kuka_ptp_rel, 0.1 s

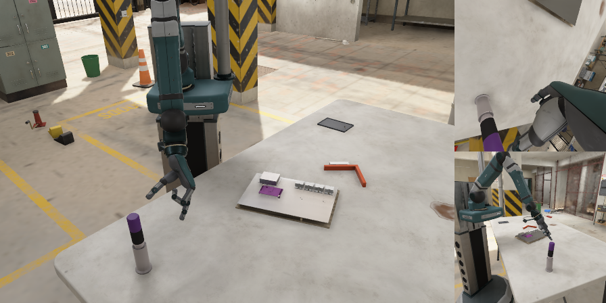R joints -12 38 116 -12 -102, 622 80 191, 70 -46 -55, 8 82 -57, 63, tips 15 -7 124, 15 100 125, 6 44 75. Torso joints 716. Base. Camera 1451 352 815, -87 -10 -48, -10 99 -4

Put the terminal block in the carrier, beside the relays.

PTP_REL {A1 -2.23, A2 0.28, A3 0.33, A4 -0.83, A5 2.91}
GRIP(62.7)
